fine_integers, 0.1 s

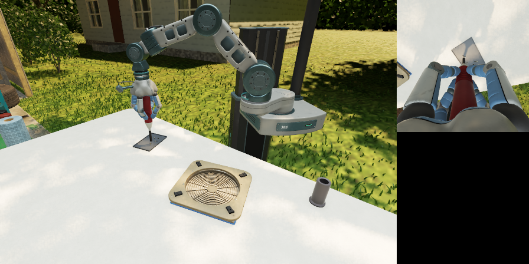R -8 -568 157, 1 2 -100, -93 38 0, 27, tips 0 -21 156, 24 0 156, 0 26 156, -23 0 157. Base. Camera 879 -498 523, -87 15 -47, 17 98 0
-782,-56833,15678,-17454,25908,241,2722,0,-2053,15605,2430,0,15646,0,2569,15619,-2268,0,15702,0,0,0

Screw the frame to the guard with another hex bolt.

-1190,-56854,15863,-21726,22530,317,1220,100,146,14398,-1469,0,12950,300,-1131,13216,1535,0,13105,-2,-7,-1
